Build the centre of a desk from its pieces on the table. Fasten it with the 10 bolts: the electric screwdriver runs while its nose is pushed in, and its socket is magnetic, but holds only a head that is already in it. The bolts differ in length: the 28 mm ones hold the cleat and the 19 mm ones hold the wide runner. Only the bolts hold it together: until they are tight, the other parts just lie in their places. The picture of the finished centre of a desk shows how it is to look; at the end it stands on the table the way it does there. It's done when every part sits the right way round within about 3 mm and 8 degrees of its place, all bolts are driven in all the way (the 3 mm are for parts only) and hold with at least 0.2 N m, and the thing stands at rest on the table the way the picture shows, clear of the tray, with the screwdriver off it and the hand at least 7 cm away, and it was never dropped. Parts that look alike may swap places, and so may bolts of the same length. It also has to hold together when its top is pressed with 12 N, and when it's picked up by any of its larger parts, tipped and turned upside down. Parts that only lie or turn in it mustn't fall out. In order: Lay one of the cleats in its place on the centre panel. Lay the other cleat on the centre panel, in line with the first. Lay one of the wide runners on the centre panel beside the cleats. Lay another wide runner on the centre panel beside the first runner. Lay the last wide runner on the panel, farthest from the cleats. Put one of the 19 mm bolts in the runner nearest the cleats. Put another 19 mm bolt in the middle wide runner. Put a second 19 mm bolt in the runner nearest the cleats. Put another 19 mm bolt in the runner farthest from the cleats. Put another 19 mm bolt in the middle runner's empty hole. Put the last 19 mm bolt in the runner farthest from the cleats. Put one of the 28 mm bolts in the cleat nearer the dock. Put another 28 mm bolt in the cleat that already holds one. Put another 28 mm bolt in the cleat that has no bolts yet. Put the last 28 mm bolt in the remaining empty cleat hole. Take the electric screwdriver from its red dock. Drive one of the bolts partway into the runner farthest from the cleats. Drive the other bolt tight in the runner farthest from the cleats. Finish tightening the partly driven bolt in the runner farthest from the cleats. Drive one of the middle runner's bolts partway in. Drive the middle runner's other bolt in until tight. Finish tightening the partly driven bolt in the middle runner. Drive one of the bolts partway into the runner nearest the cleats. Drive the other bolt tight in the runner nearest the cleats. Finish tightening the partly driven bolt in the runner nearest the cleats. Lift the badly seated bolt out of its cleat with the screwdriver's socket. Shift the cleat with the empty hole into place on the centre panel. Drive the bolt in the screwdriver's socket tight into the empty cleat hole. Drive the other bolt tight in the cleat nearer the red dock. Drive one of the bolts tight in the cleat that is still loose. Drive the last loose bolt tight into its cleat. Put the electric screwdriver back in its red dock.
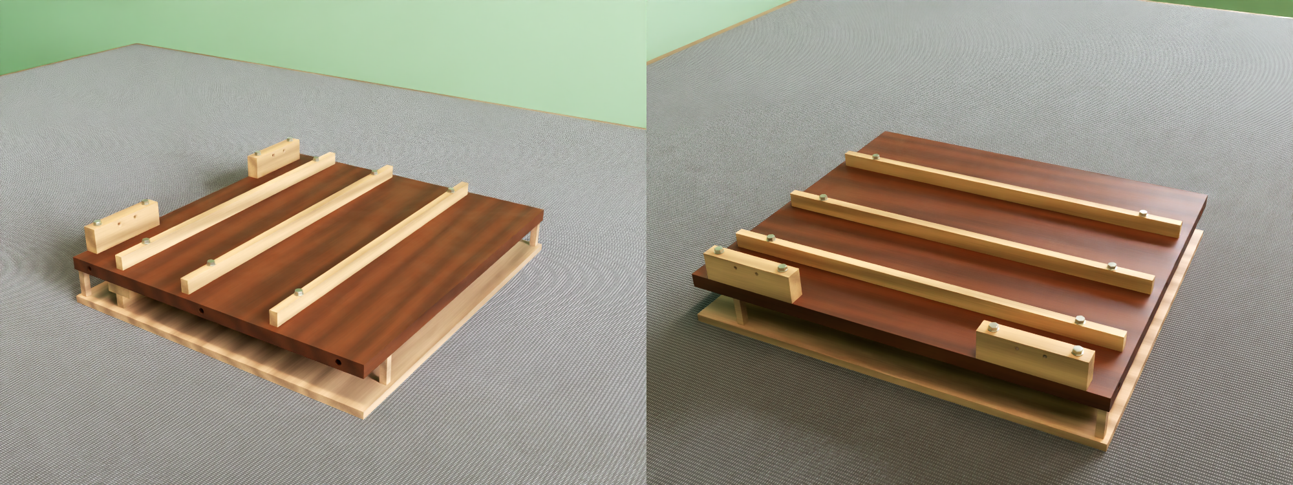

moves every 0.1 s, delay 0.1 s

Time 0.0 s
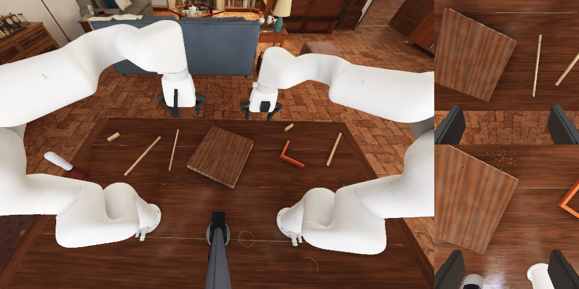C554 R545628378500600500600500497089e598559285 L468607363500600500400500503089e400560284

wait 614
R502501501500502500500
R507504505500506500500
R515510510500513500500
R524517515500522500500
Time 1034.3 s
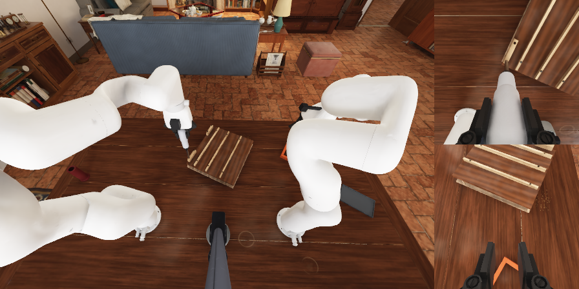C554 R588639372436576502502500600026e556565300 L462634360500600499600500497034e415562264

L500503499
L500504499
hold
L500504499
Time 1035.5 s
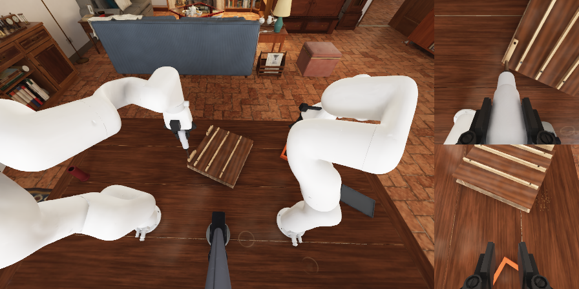C554 R588639372436576502502499600026e556565300 L462634359500600500600500497034e415562264

L500504500
hold
L500504499
hold
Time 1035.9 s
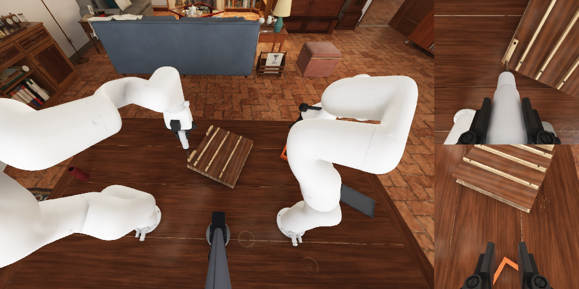C554 R588639372436576502502499600026e556565300 L462634359500600500600500497034e415562264

hold
hold
hold
hold
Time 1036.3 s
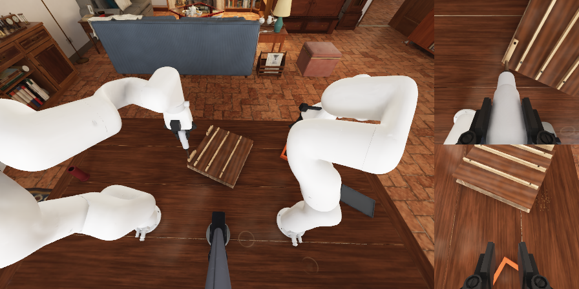C554 R588639372436576502502499600026e556565300 L462634359500600500600500497034e415562264

hold
hold
hold
hold
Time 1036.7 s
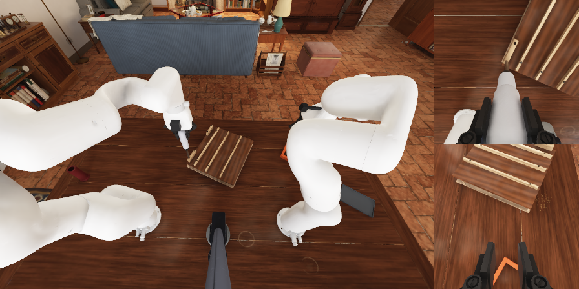C554 R588639372436576502502499600026e556565300 L462635359500600500600500497034e415562264

hold
L500504499
hold
hold
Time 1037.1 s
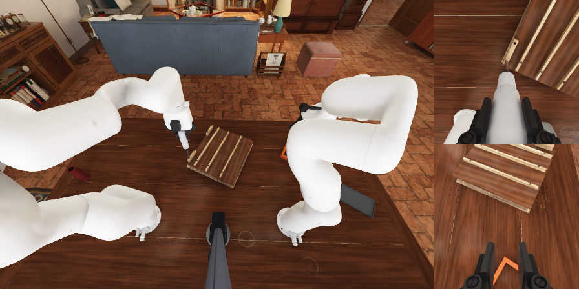C554 R588639372436576502502499600026e556565300 L462635359500600500600500497034e415562264

L499504499
hold
hold
L500504500
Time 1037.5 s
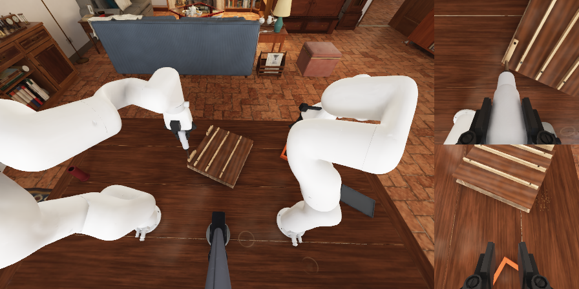C554 R588639372436576502502499600026e556565300 L462635359500600500600500497034e415562264

hold
L500504499
hold
hold
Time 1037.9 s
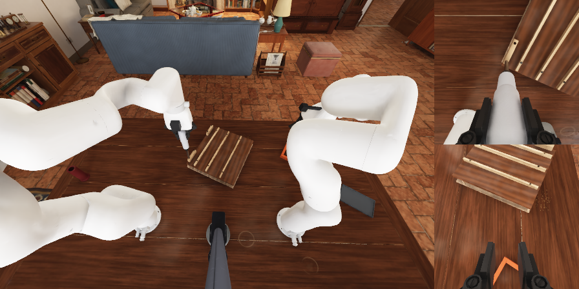C554 R588639372436576502502499600026e556565300 L462635359500600500600500497034e415562264

hold
hold
hold
L500504499
